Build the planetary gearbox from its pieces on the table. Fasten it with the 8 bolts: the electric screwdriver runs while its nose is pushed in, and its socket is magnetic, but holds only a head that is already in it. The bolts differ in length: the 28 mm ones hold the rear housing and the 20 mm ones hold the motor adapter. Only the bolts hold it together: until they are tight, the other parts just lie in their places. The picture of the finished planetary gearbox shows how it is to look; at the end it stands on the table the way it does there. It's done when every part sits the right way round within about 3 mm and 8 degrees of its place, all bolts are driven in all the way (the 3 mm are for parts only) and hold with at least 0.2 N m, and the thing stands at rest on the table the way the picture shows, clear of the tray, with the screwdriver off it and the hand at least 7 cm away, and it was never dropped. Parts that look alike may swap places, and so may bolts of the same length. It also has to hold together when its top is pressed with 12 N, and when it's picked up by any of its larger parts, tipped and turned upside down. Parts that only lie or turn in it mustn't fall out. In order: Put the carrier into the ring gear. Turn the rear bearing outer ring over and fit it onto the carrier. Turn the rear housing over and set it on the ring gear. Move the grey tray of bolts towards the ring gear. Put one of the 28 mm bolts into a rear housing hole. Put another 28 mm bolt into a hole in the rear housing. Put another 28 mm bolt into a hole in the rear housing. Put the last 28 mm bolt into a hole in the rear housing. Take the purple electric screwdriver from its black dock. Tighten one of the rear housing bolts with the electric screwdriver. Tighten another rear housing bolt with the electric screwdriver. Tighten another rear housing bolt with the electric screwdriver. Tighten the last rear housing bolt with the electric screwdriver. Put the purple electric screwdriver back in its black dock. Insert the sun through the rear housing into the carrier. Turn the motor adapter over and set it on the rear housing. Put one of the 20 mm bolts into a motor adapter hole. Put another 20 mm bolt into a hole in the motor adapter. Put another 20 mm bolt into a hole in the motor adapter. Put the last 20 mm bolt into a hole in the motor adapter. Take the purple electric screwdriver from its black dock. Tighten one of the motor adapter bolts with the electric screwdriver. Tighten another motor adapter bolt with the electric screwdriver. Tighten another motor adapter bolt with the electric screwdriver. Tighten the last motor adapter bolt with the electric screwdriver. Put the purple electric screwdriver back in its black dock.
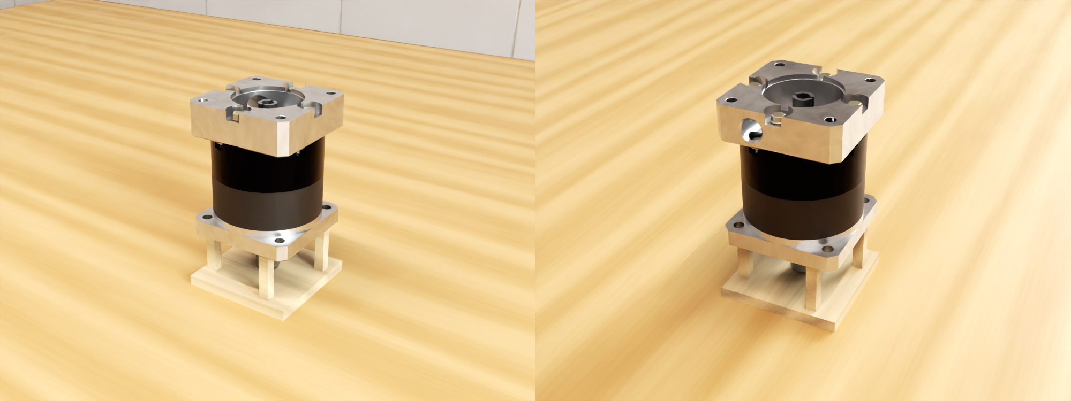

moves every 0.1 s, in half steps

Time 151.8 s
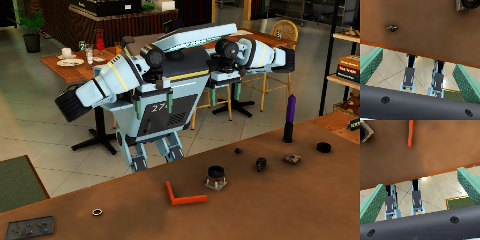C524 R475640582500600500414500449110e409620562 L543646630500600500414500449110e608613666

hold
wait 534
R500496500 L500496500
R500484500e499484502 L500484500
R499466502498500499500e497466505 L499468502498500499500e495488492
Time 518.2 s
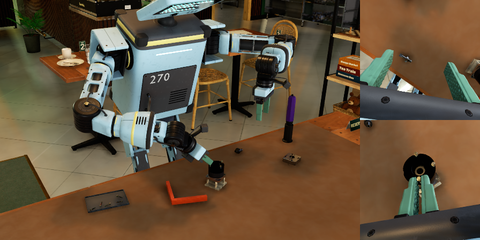C524 R525687581559572537553500415006e417634572 L582662630500600500451500413080e616606699

hold
hold
R501500503
hold
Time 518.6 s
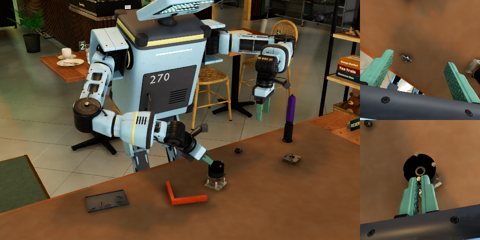C524 R526687581559572537553500415006e418634572 L582662630500600500451500413080e616606699

R499500502
hold
R500502500
hold
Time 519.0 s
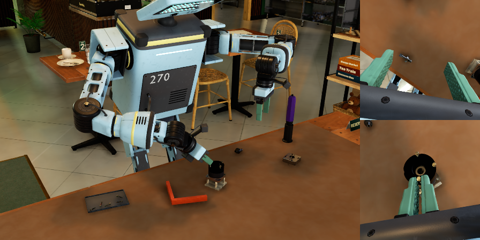C524 R525687581559572537553500415006e417634572 L582662630500600500451500413080e616606699

R501502498
R501502498
hold
R500502500
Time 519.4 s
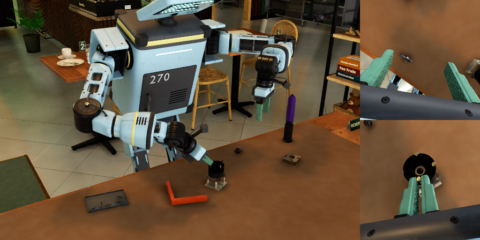C524 R525687581559572537553500415006e418634572 L582662630500600500451500413080e616606699

hold
hold
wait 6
R500502500
hold
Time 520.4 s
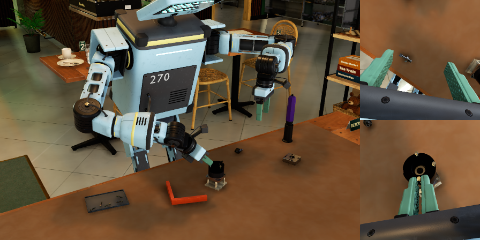C524 R525688581559572537553500415006e418634572 L582662630500600500451500413080e616606699

R500504500
R500506500
R500506500
R500506500
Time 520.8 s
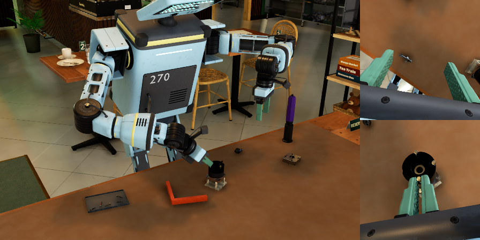C524 R525689581559572537553500415006e418635572 L582662630500600500451500413080e616606699

R500508500
hold
R500504500
hold
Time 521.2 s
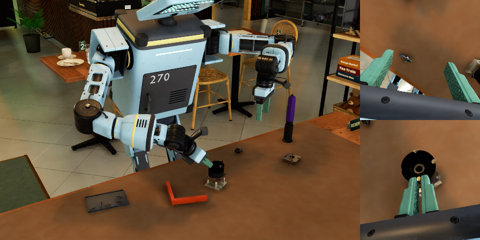C524 R525690581559572537553500415006e418636572 L582662630500600500451500413080e616606699

R500502500
R500500500500500500506
hold
hold
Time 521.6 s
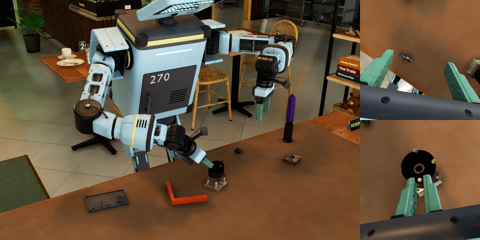C524 R525690581559572537553500415012e418636572 L582662630500600500451500413080e616606699

hold
hold
hold
hold
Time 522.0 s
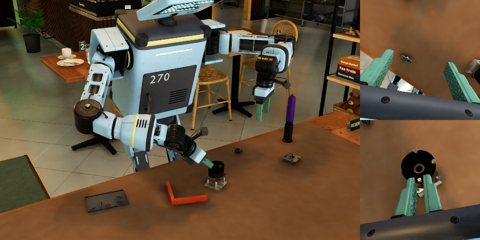C524 R525690581559572537553500415012e418636572 L582662630500600500451500413080e616606699

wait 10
R502496501
R502488501
R495480497502504504500
R485478493507506507500
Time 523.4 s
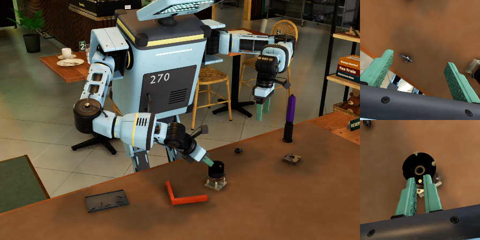C524 R525688581559572537552501414012e417635572 L582662630500600500451500413080e616606699

R471482487513512513500
R457488483520518517500
R442496481526522523500
R431506479532526529500e463480499
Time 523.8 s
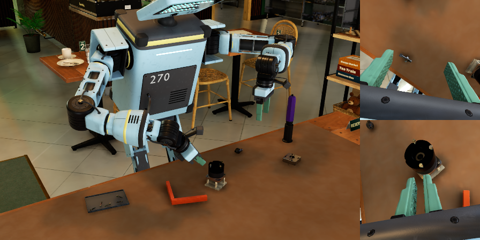C524 R516685578555574540539519410012e412632571 L582662630500600500451500413080e616606699

R424512475531530533500
R423514472531530533500
R423514472529530534500
R422516474529530534500
